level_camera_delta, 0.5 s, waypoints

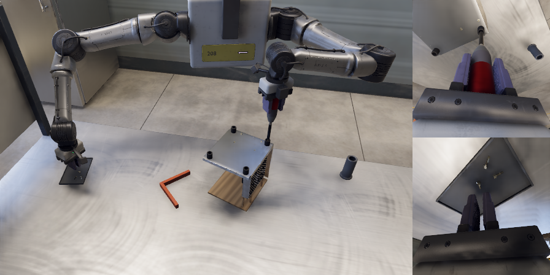R -536 919 940, -6 100 3, -54 0 -84, 10. L 215 609 890, 0 100 0, 92 0 38, 34. Base. Camera 960, 0 64 77, 100 1 0

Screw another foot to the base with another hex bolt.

R500500500500500500501 L500503500500500500466
